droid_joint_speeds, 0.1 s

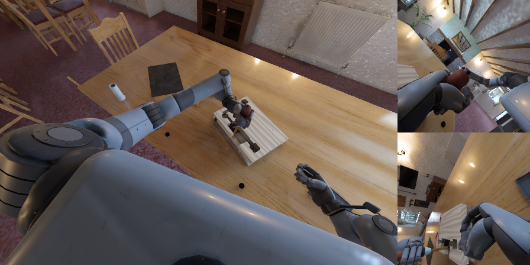R joints -49 52 10 124 130 -29 28, 361 -285 122, 36 93 1, 77 -29 -57, 0, tips 18 39 107, 24 50 109, 6 43 72, -13 41 64. L joints 41 19 -37 68 132 -101 1, 400 -37 212, -99 -12 3, -12 99 -3, 0, tips 38 -59 105, 24 -37 71, 6 -36 70, -12 -32 65. Torso joints 673. Base. Head 21 62. Camera 110 22 649, 44 17 -88, 36 -93 0

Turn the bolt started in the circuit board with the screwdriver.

[0.00, 0.00, 0.00, 0.00, 0.00, 0.00, 0.00, 1.00, 0.000, 0.000, 0.000, 0.000, 0.000, 0.000, 0.000, 0.000, 0.000, 0.000, 0.000, 0.000, 0.00, 0.00, 0.00, 0.00, 0.00, 0.00, 0.00, 1.00, 0.000, 0.000, 0.000, 0.000, 0.000, 0.000, 0.000, 0.000, 0.000, 0.000, 0.000, 0.000, 0.000, 0.000, 0.000, 0.00, 0.00, 0.00]
